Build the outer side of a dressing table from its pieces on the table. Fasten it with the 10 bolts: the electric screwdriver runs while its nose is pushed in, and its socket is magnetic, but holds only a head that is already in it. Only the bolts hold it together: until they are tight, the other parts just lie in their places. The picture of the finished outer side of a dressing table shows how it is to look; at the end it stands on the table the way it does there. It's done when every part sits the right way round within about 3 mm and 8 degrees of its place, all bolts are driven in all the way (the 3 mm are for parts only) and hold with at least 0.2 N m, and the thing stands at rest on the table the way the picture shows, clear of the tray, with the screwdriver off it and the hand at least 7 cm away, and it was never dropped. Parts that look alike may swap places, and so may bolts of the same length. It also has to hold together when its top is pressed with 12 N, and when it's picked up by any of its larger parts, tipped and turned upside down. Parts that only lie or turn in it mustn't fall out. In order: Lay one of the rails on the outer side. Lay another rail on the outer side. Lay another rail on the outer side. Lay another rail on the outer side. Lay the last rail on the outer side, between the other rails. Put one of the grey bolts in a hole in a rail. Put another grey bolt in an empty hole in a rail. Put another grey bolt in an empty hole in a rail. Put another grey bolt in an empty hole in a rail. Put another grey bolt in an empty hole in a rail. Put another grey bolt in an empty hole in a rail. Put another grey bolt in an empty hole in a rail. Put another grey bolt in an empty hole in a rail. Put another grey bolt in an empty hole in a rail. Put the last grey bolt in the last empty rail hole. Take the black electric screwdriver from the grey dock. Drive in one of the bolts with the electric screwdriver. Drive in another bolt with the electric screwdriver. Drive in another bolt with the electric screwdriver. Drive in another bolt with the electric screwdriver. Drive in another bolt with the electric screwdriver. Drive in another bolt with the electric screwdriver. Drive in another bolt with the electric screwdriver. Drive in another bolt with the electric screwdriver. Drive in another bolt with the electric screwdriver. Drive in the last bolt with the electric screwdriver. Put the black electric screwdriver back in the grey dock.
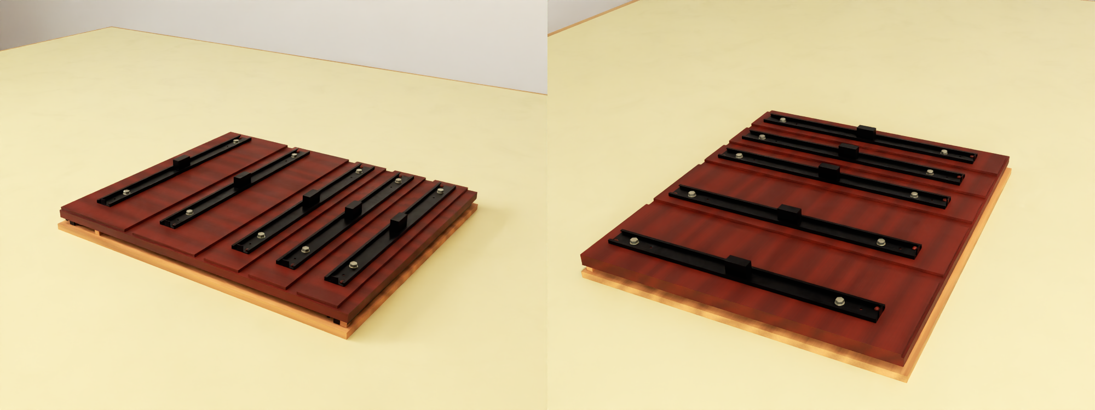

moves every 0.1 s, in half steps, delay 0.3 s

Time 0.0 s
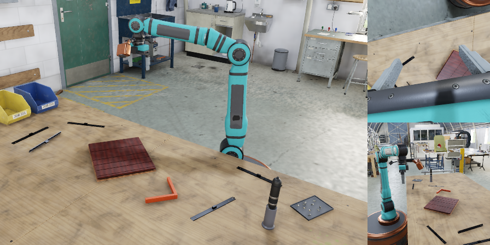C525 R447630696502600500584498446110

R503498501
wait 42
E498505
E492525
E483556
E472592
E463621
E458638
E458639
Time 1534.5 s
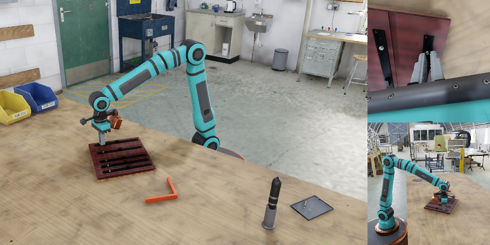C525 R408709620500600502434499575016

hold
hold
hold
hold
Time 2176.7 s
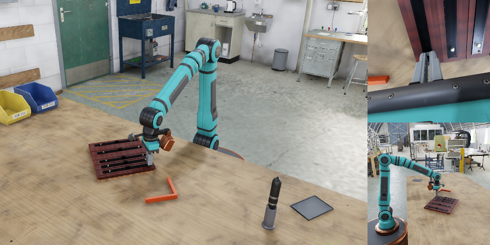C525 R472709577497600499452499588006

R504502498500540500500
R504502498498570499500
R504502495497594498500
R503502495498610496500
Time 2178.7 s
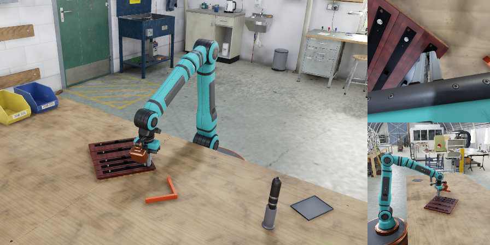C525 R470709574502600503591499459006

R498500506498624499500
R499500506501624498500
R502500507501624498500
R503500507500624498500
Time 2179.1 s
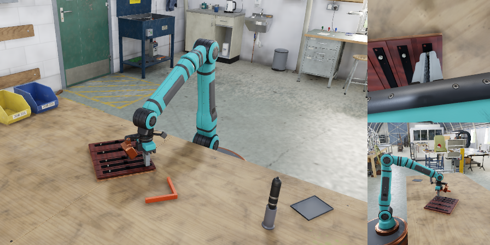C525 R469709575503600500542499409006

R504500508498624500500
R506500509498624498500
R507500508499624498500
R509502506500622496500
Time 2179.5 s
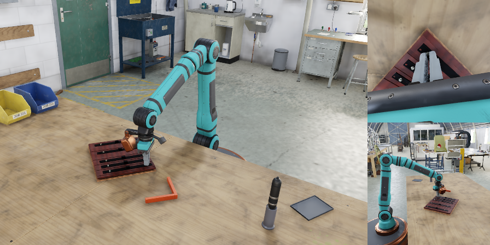C525 R469709576503600499471499404006

R507502505500622497500
R508502503500622497500
R508502502499618497500
R506502500499610498500
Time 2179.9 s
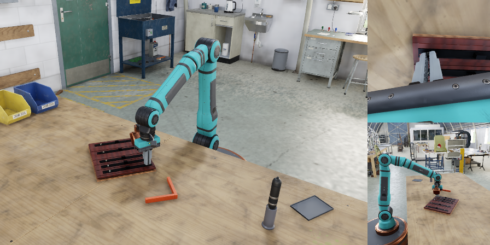C525 R470709577500600497415499447006

R506502501498590498500
R506502500498568498500
R504502501498542498500
hold
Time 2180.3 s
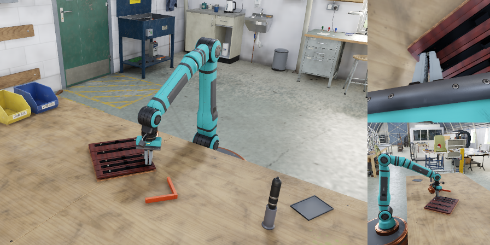C525 R471709577498600497400498504006

hold
hold
hold
hold
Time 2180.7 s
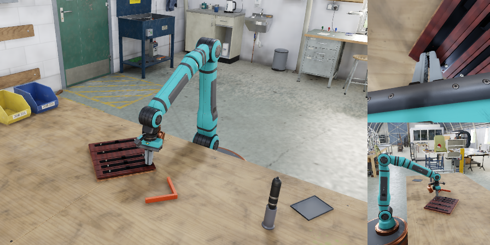C525 R471709577497600497406498534006

hold
hold
hold
hold
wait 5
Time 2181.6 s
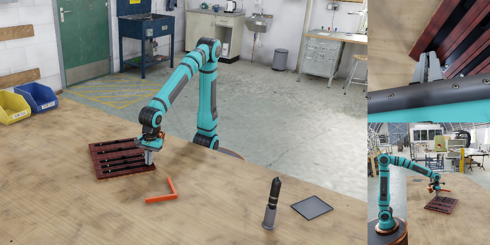C525 R471709577497600497406499534006

hold
hold
hold
hold
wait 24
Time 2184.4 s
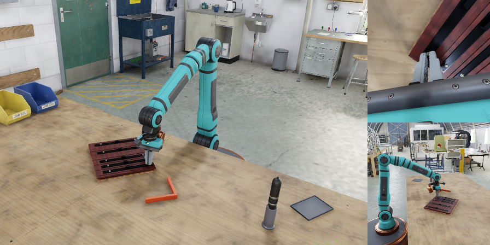C525 R471709577497600497406499534006

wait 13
R503500501
hold
R503498503501500497509
hold
R501500502499500498514
R501500502500500500503
R501498502500500500497
R501498502
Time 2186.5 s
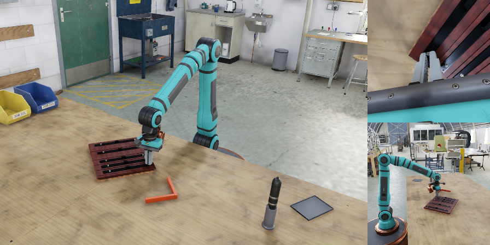C525 R471709577498600497406499534016

R501498502500502500497
hold
R501498502500500500497
R501498502500500500497
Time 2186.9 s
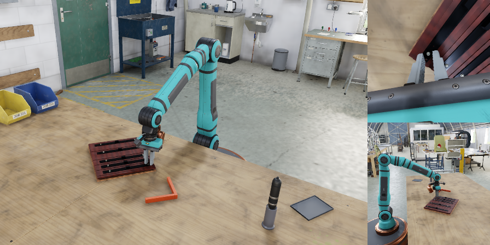C525 R471709577498600497406499534017

hold
hold
R500498500500500500505
hold
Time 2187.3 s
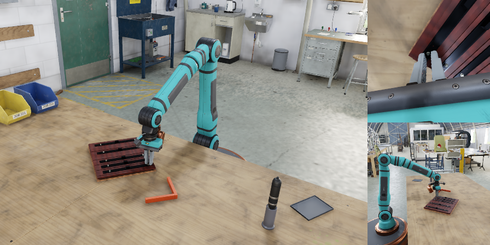C525 R471709577498600497406499535011

hold
R503498501
hold
hold
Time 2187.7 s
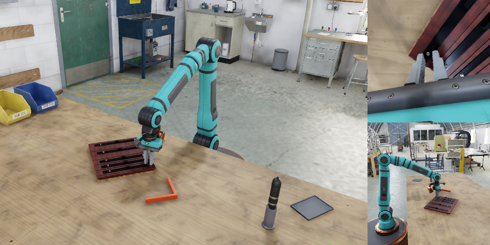C525 R471709577498600498406499535016

hold
hold
hold
hold
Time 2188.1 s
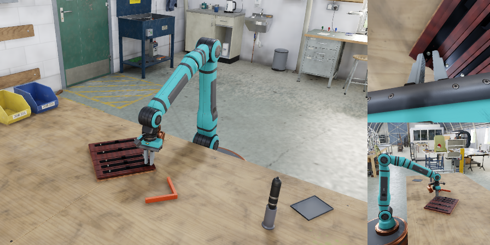C525 R471709577498600497406499535016

hold
hold
hold
hold
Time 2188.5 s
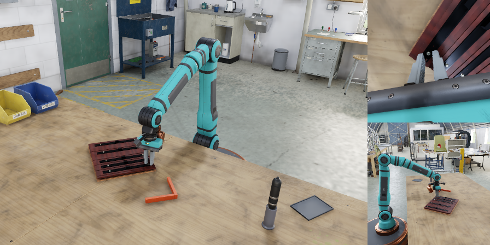C525 R471709577498600497406499535016

hold
hold
hold
hold
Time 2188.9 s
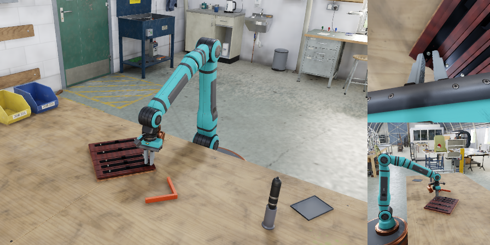C525 R471709577498600497406499535016

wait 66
R501482502
R501460502500500500504
R516436492500488500500
R536424476500468500509
R559428456501448502500
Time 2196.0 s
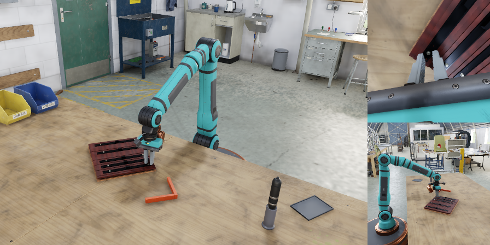C525 R471709577498600498406499535016

R575438442501434502505
R581450436500428502500
R584458437500424500506
R584466438500424500500
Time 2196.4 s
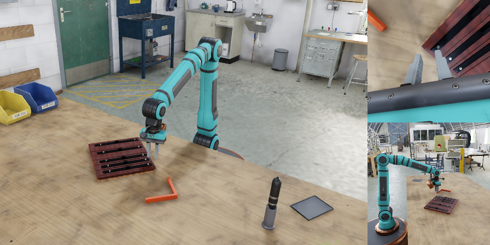C525 R477696573498600497401499516031

R585468439500422500505
R586468440500424500500
R587466442500424500505
R586466442500424500500
